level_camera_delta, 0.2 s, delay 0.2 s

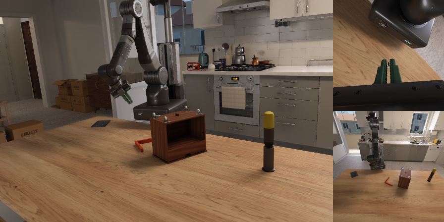R -233 300 1582, 42 83 38, 89 -46 4, 6. Base. Camera 503, -2 23 97, 100 7 0

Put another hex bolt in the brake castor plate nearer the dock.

R547486443485470499494 B500500500
